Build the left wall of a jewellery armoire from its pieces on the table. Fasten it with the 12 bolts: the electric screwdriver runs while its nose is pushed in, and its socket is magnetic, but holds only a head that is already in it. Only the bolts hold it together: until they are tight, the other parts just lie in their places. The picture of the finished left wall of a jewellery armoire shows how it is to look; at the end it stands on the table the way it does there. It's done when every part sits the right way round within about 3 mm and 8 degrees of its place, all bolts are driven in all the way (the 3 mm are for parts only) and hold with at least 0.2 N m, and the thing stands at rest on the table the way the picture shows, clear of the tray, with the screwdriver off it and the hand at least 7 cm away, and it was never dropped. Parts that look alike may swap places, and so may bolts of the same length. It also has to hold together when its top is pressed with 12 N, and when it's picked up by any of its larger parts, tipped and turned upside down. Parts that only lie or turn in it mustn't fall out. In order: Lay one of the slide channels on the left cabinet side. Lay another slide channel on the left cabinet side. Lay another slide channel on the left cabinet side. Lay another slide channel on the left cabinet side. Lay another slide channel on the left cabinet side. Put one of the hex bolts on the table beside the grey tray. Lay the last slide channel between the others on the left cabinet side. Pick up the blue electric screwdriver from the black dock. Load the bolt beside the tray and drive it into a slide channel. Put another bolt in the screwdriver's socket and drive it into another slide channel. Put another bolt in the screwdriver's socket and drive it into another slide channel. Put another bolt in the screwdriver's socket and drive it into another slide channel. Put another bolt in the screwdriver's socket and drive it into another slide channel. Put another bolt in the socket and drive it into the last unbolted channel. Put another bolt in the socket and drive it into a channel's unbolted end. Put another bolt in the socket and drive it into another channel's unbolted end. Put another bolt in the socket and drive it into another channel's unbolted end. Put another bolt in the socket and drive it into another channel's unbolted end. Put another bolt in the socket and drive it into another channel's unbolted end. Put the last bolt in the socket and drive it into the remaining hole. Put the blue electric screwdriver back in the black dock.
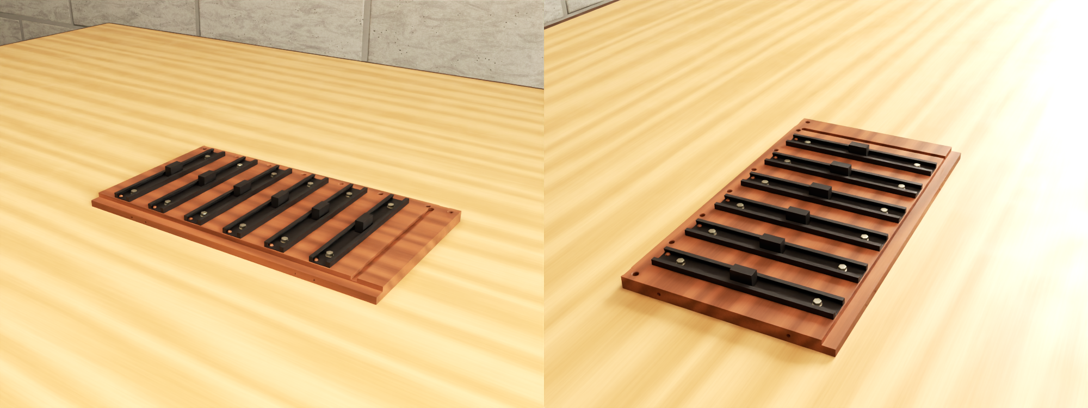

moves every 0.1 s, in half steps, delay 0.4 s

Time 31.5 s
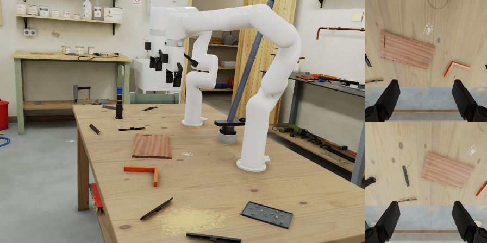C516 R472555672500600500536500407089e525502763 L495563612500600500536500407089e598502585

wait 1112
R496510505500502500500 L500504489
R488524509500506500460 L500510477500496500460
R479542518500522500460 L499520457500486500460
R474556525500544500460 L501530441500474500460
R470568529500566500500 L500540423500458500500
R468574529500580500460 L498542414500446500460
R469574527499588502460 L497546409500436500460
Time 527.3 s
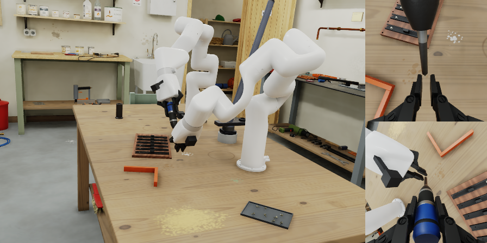C516 R497589596521583449422546542031e525507718 L507619574478579557593500536017e605511561

R479472533504506500500 L522500457501486492500
R466478551514512497500 L533500446502470482500
R449486564524520498500 L539502435507450470500
R436494570530526498500 L541506434509436465500
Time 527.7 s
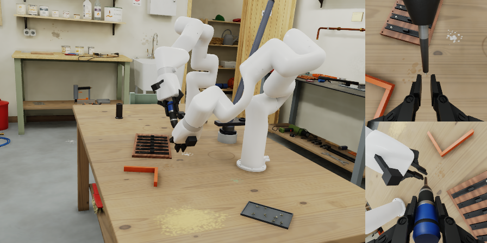C516 R497589597522583449422546542031e525507718 L507619574478579557593500536016e605511561

R430504574537532499500 L544508437508428460500
R426506575540536502500 L544508444510426461500
R426508575541538504500 L541508447511424464500
R426512575540538506500e502506482 L538506450511422466500
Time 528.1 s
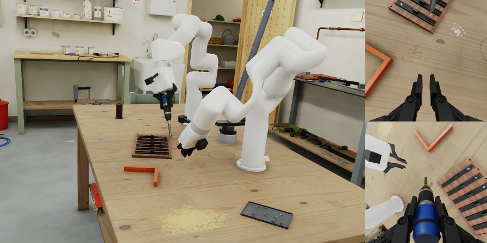C516 R490584606518588455426542552031e523504725 L513619563476581553583489554013e607509567

R429516572533534508500 L537506456512424468500
R435524568529530508500 L537506456513424471500
R449538552523524508500 L535506457514424473500
R471554528515514506500 L533506457514422473500
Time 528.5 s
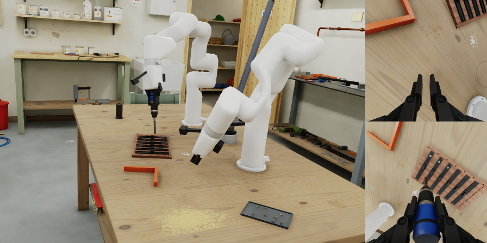C516 R473586624508598481446520582031e521504727 L524621548471585544529464589013e606506576

R493552508508506503500 L532506459515420476500
R497538501 L530506458516420478500
R498518499 L530506458518420481500
L530504458519420483500
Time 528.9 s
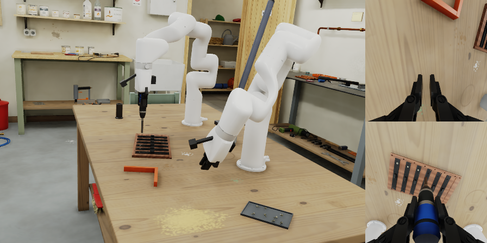C516 R461591636501600498462503592031e521505723 L530622540468588536476456586013e605504582

L532506459519420483500
L530506458520420486500
L531506456521418489500
L531504456521420490500
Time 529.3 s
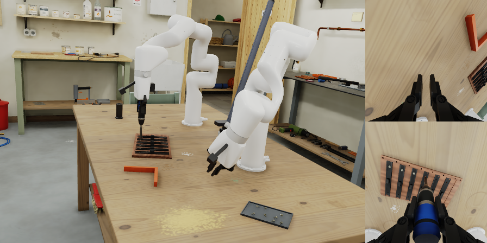C516 R461600637500600501464499593031e522507719 L538623530463590525421456543013e602503586

L534504453522420493500
L532504454523422496500
L535506451525418496500
L534504453524420498500
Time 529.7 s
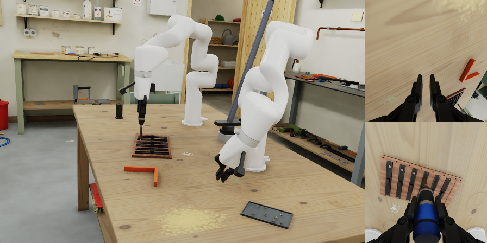C516 R461600637500600501464499593031e522507719 L545625521460590516409462484013e598502587

L538502448525420501500
L541504447526420503500
L542506443526422505500
L548512439525424507500
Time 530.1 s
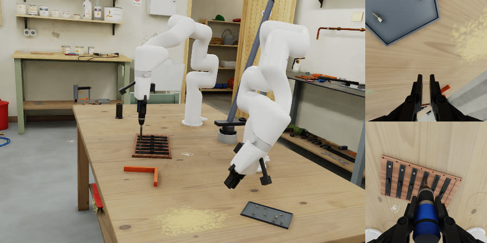C516 R461600637500600501464499593031e522507719 L551625512456590508430471435013e592502585

L541520447523438508500e417522448
L533530457517452506500
L519532473509474503500
R500498500 L509528488504490501500
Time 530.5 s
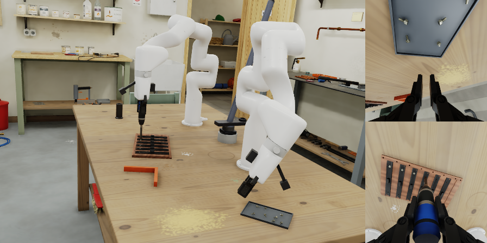C516 R461600637500600501464499593031e522507719 L560627499453588497487489401013e583502579

L501518498
hold
hold
hold
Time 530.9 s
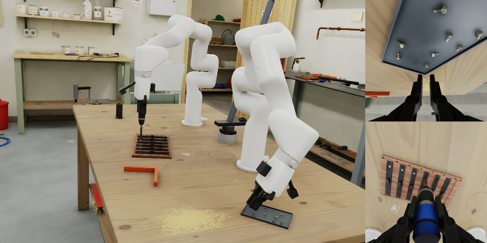C516 R461600637500600501464499593031e522507719 L566632491451587492516500401013e567508568

hold
hold
hold
hold
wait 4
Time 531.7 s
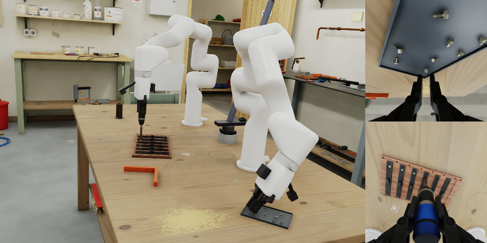C516 R461600637500600501464499593031e522507719 L566634491451587492516500401013e566509566

hold
hold
hold
hold
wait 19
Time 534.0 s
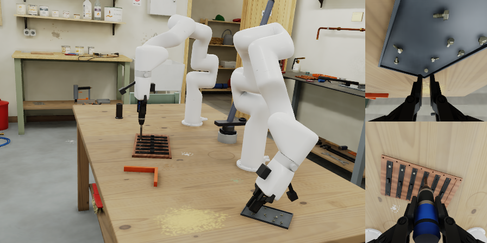C516 R461600637500600501464499593031e522507719 L566634491451587492516500401013e566509566

hold
hold
hold
hold
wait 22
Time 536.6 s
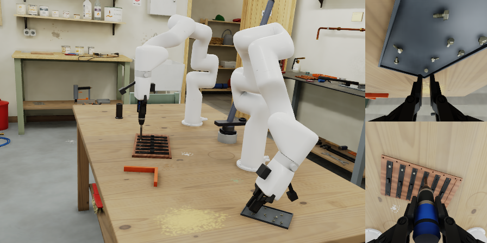C516 R461600637500600501464499593031e522507719 L566634491451587492516500401013e566509566

hold
hold
hold
hold
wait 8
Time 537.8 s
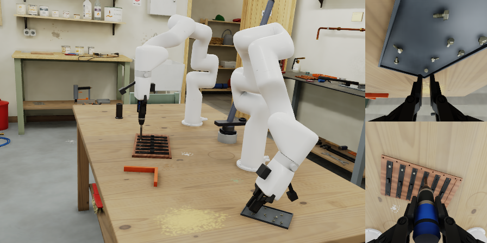C516 R461600637500600501464499593031e522507719 L566634491451587492516500401013e566509566

hold
hold
hold
hold
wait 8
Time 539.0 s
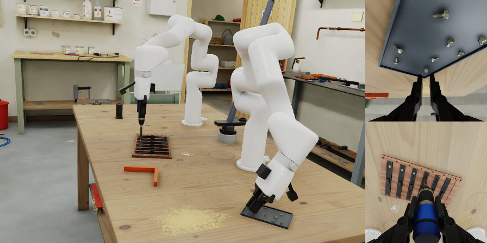C516 R461600637500600501464499593031e522507719 L566634491451587492516500401013e566509566

hold
hold
hold
hold
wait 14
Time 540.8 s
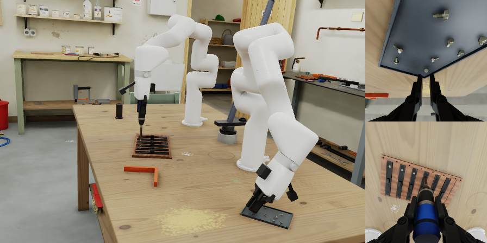C516 R461600637500600501464499593031e522507719 L566634491451587492516500401013e566509566

hold
hold
hold
hold
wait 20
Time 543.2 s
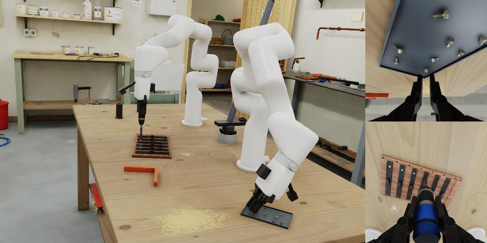C516 R461600637500600501464499593031e522507719 L566634491451587492516500401013e566509566

hold
R500502500 L500504500
R500510500 L498512499500498500500
R500512500 L498514499
R500506500 L501510498
L503506499
R500500500 L497506501
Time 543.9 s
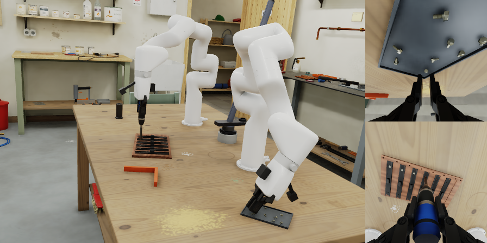C516 R461600637500600501464499593031e522507719 L566635491451587492517500401013e565509566

R500502500
hold
hold
R500500500
